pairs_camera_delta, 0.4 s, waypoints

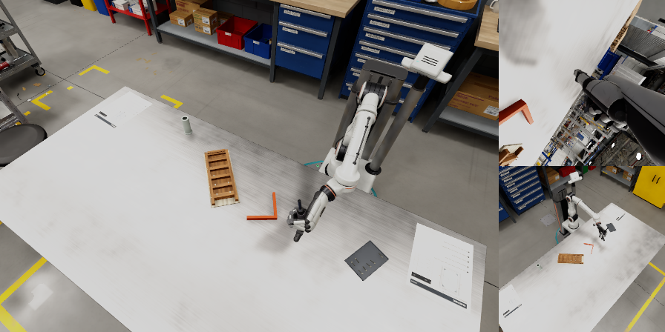R 112 200 1057, -96 9 27, -3 92 -39, 0, tips 92 136 113, 31 53 87, 8 50 78, -17 52 69, -40 56 88. Base. Camera 1847, 0 -63 -78

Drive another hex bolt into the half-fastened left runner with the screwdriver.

position x=+105 y=+90 z=-22 rotation rx=-16.4 ry=+16.5 rz=-9.8 thumb thumb_x=-1 thumb_y=+1 thumb_z=+0 index index_x=+0 index_y=+4 index_z=-4 middle middle_x=+0 middle_y=+4 middle_z=+0 ring ring_x=+0 ring_y=+1 ring_z=-1 little little_x=+0 little_y=+1 little_z=-1 | base forward=+0 left=+0 turn_left=+0.0
